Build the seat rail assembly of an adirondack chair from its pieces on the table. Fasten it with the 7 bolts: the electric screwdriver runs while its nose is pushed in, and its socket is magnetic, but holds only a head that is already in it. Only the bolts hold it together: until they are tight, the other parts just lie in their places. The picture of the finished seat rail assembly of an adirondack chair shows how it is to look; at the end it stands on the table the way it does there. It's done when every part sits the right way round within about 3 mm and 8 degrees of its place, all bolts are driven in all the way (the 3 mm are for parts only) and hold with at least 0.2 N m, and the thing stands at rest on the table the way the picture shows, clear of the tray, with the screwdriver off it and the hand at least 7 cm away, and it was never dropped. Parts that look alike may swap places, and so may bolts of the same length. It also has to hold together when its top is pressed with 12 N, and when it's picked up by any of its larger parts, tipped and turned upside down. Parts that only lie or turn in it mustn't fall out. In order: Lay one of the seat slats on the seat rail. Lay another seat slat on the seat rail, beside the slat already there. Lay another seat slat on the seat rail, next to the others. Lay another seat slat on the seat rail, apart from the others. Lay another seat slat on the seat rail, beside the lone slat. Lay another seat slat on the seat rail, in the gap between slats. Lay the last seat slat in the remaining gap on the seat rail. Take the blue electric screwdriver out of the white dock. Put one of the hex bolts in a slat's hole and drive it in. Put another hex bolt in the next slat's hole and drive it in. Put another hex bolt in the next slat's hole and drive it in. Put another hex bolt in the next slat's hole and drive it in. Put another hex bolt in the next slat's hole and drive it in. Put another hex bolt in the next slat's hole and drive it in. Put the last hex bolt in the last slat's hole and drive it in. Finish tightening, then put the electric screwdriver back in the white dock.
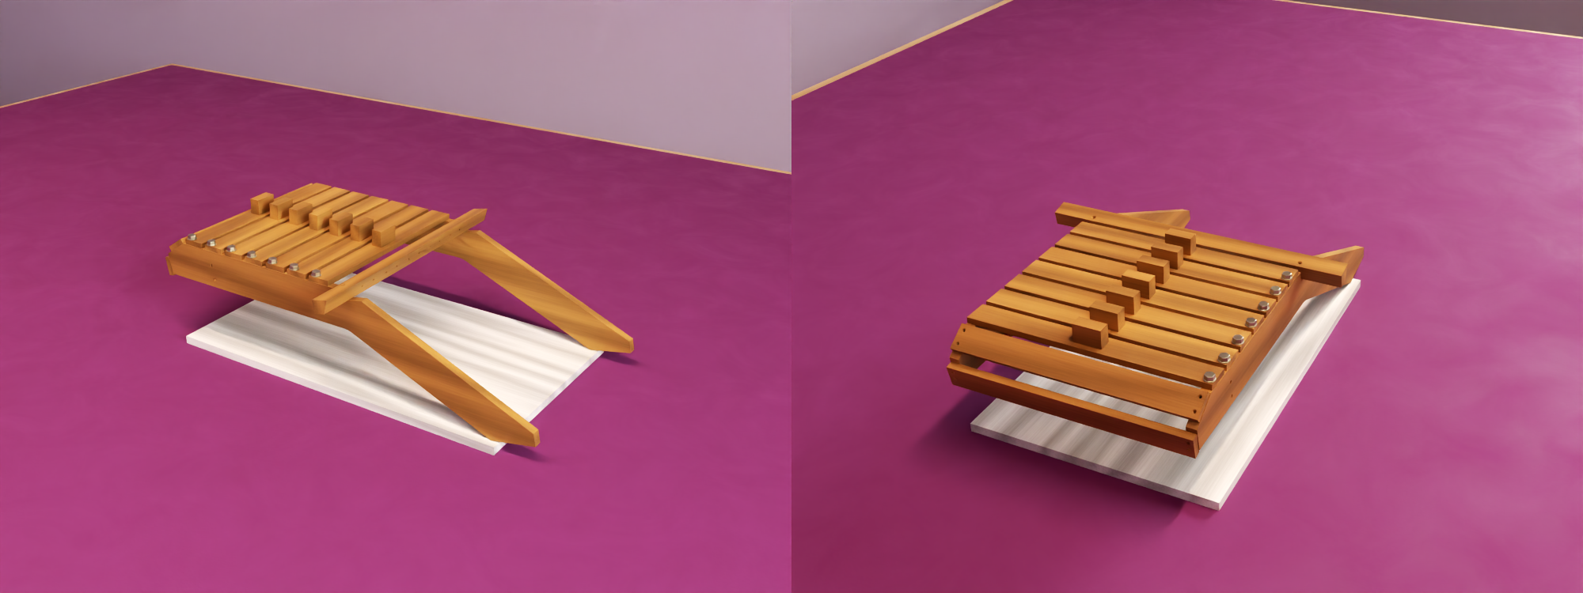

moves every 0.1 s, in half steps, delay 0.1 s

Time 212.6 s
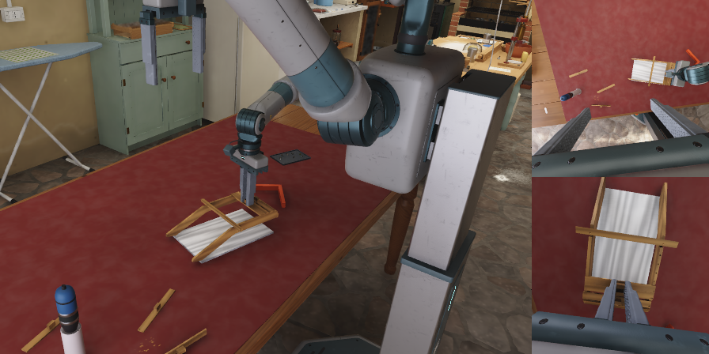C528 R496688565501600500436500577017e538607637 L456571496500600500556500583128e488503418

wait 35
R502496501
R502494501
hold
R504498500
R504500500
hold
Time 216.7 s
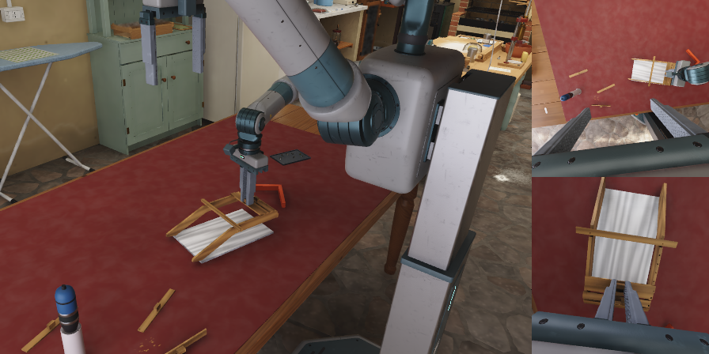C528 R496687565501600500436500577017e538606637 L456571496500600500556500583128e488503418

R502500501
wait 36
R504496502
hold
R502496501
R501500498
hold
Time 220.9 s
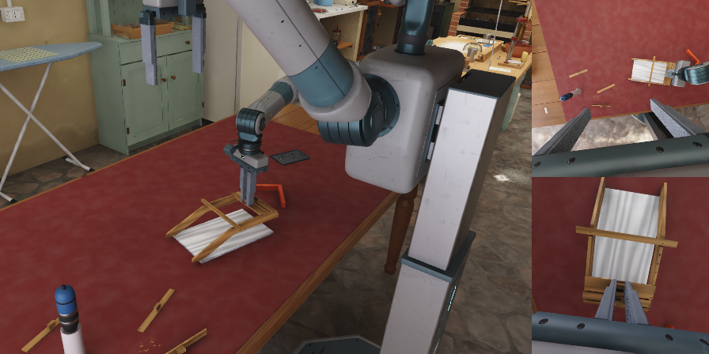C528 R496687565501600500436500577017e538606638 L456571496500600500556500583128e488503418

hold
hold
hold
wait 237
R504498502500500500514
R502498501500500500510
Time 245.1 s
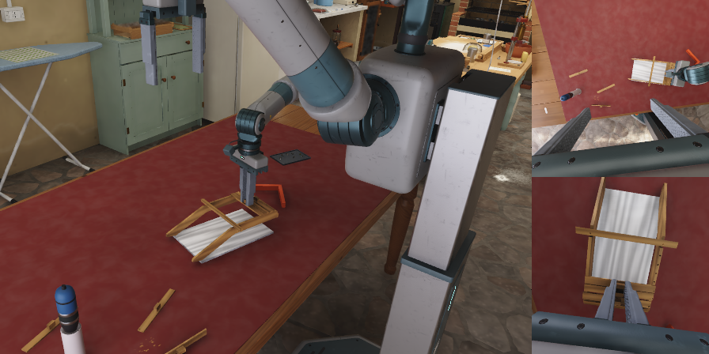C528 R495688565501600500436500577018e537607637 L456571496500600500556500583128e488503418

hold
hold
R503492499
R504474500
R507450505
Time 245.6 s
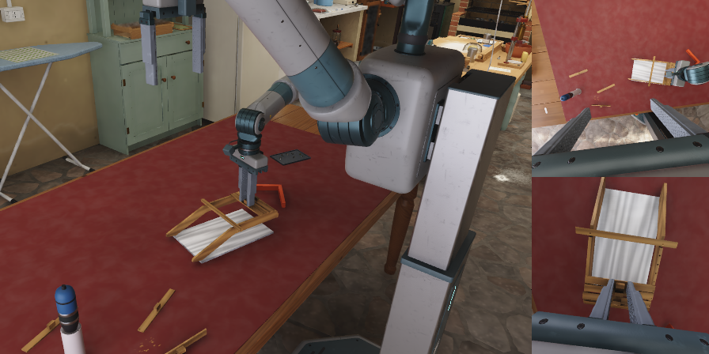C528 R495687565501600500436500577027e537607637 L456571496500600500556500583128e488503418

R516424520e506448526
R527412539499500502505
R548418568
R563434592500500500500
R574446609
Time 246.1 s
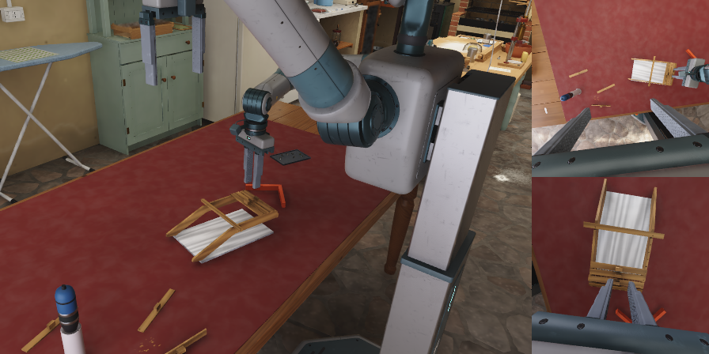C528 R500673572500600500436500577032e541597644 L456571496500600500556500583128e488503418

R577450617
R578456619
R575462620501500498505e628460578
R574462622 Le496500505
R573460626
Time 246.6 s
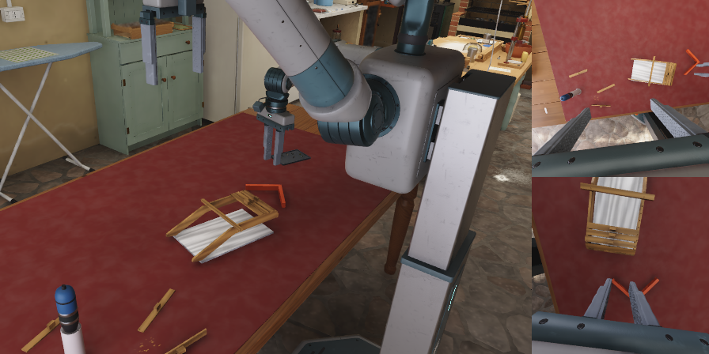C528 R515663596500600500436500577037e564589662 L456571496500600500556500583128e488503418

R569460624
R567460624e640464544
R572466619
R575468616500500500504
R578468615
